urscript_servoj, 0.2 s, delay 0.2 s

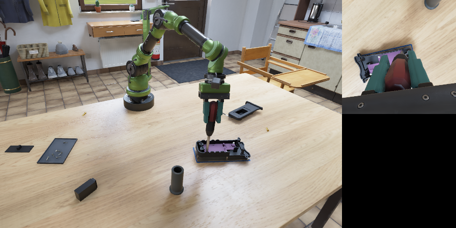R joints 25 33 -15 74 -21 71 -164, 426 -341 193, 9 -27 -96, -95 -31 0, 32. Camera 453 -982 584, -22 83 -52, 96 28 3
servoj([0.4383, 0.5790, -0.2620, 1.2911, -0.3655, 1.2307, -2.8569])
rq_move(167)

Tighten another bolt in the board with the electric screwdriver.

servoj([0.4365, 0.5833, -0.2596, 1.3039, -0.3600, 1.2089, -2.8452])
rq_move(255)
